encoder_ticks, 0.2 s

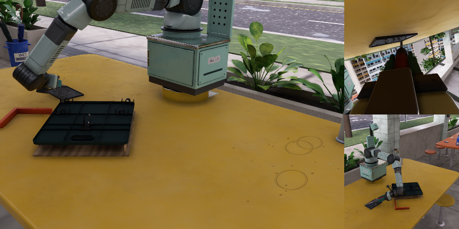R joints 3 84 -25 66 -28 76 -34, 400 -332 64, -69 -61 -39, 63 -77 10, 35. Camera 1030 854 479, -69 -61 -39, -67 74 2
2087,3000,1767,2797,1729,2918,1664,35

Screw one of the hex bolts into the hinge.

2083,2998,1769,2791,1730,2927,1661,25
